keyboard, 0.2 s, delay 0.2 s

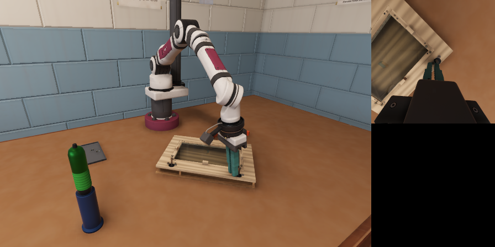R 149 377 508, 16 98 7, 43 0 -90, 6. Camera 426, 1 40 91, 100 -2 0

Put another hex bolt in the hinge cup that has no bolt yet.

> z15
